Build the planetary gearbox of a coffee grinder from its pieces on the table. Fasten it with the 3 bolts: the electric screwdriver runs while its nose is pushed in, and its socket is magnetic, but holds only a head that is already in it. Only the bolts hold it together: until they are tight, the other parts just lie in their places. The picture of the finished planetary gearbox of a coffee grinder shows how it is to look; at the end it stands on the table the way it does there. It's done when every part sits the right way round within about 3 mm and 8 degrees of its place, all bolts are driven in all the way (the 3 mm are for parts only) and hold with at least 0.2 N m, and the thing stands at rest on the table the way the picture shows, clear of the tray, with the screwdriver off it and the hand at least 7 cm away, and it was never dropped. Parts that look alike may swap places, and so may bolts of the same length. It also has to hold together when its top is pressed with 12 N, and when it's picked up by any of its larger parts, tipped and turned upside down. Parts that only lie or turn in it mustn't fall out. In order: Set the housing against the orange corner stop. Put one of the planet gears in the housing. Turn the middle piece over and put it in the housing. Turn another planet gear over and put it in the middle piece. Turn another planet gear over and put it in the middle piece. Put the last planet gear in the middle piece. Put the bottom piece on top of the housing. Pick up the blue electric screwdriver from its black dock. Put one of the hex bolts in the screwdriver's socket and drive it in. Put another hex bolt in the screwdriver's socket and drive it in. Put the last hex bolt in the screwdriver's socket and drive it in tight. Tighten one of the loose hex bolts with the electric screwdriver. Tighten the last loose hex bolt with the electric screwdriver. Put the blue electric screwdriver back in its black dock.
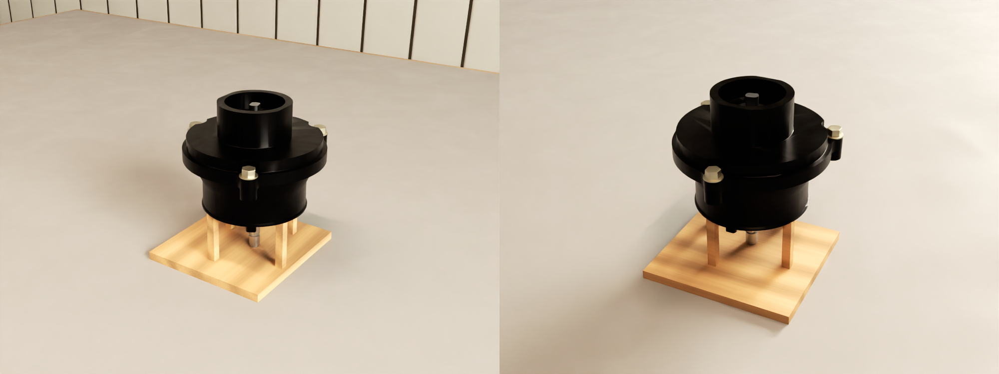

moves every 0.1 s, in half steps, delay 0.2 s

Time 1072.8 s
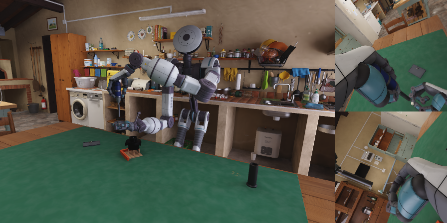C511 R423586544511480403401503489000t524550633i527568635m509556579e497618697 L422537546496600502600504495027t521466653i533420655m509419654e554526542

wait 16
Li499512496
hold
hold
hold
hold
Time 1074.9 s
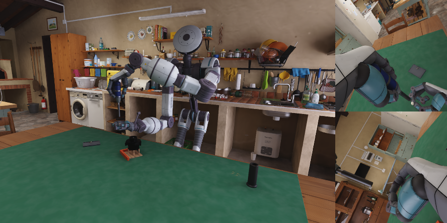C511 R423586544511480403401503489000t524550633i527568635m509556579e497618697 L422537546496600502600504495026t521467653i534420654m509419654e554526542

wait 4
L503502500
L503508500
L502510499
L502508499
L502508499
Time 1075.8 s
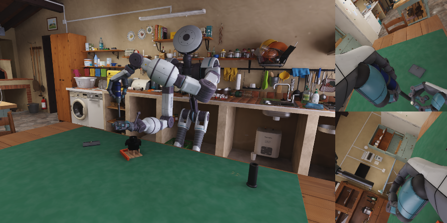C511 R423586544511480403401503489000t524550633i527568635m509556579e497618697 L422538546496600502600504495026t521467653i534421654m509419654e555527542

L502510499
L502510499
L503510500
L501508502
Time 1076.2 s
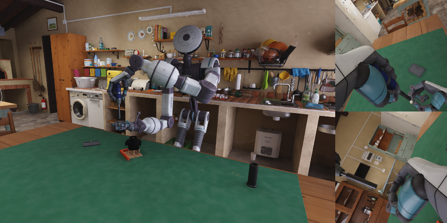C511 R423586544511480403401503489000t524550633i527568635m509556579e497618697 L422540546496600502600504495026t521467653i534421654m509419654e555528542

L500508500
L502508499
L502508499
L502508499
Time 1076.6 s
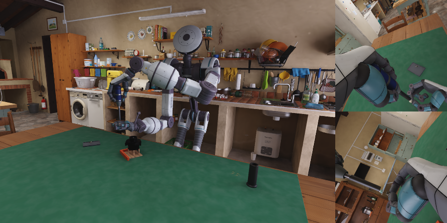C511 R423586544511480403401503489000t524550633i527568635m509556579e497618697 L422543545496600502600504495026t521467653i534421654m509419654e556530543

L502508499
R500498500 L500506500
L500504500
L498502501
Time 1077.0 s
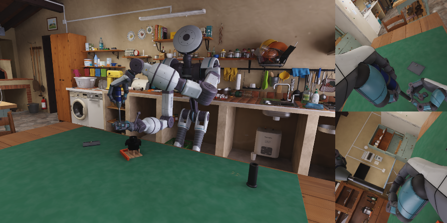C511 R423586544511480403401503489000t524550633i527568635m509556579e497618697 L423545545496600502600504495026t521467653i534421654m509419654e557531543

L499502498
L499502498
L500502500
hold
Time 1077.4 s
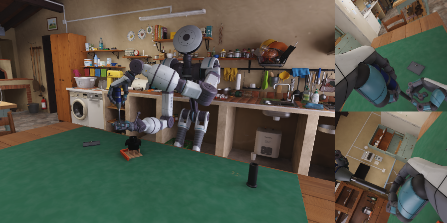C511 R423586544511480403401503489000t524550633i527568635m509556579e497618697 L422546545496600502600504495026t521467653i534421654m509419654e557532543

L500500500
hold
L500496500i497512496
Lt503472491
